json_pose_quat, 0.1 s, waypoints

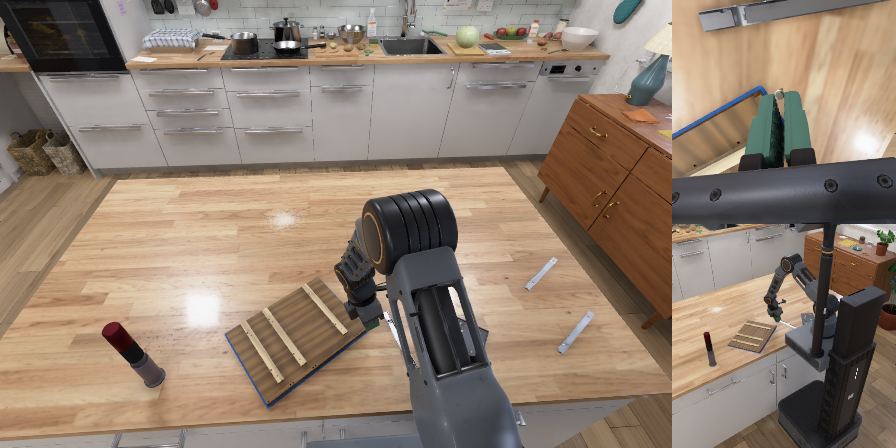R 462 42 71, -13 -24 -96, -93 -30 20, 6. Base. Camera 23 161 829, 73 -5 -68, -7 -100 0
{"arm": {"position": [0.462, 0.042, 0.071], "rotation": [0.138, 0.806, -0.576, 0.017], "gripper": 0.006}, "base": [0.000, 0.000, 0.000]}

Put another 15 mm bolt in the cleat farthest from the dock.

{"arm": {"position": [0.474, 0.131, 0.069], "rotation": [0.093, 0.864, -0.477, 0.133], "gripper": 0.000}}
